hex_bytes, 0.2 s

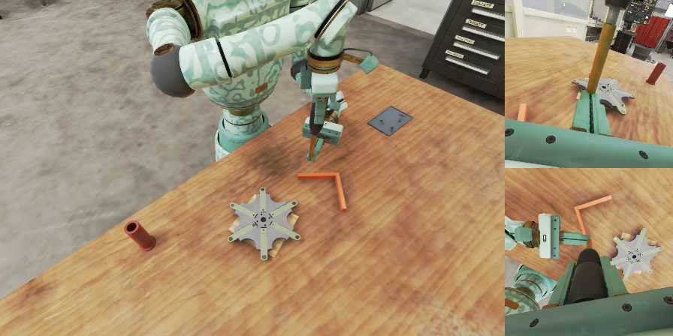R 127 416 484, 4 100 0, -10 0 -100, 35. L 130 589 494, -43 17 -89, -90 0 44, 2. Base. Camera 712, -6 79 62, 100 7 0

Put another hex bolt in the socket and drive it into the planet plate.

800800800800800800C56800800800800800800FFF800800800
